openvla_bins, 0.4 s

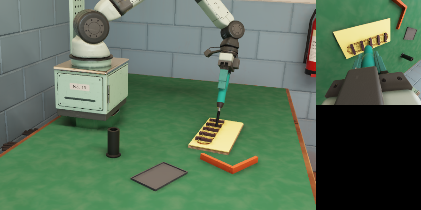R 249 -69 1500, -18 98 -10, -33 -16 -93, 34. Camera 552, 4 -95 -31

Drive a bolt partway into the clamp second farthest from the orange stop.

127 118 116 153 166 117 1
